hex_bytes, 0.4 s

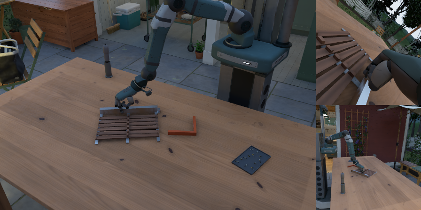R -189 850 1226, -15 99 -3, -97 -15 -21, 0, tips 21 44 80, 17 48 124, 6 43 74. Base. Camera 880, -1 55 83, 100 1 0

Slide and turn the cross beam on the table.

7687CD7F58007F0845FFF800800800800800800800800800800800800
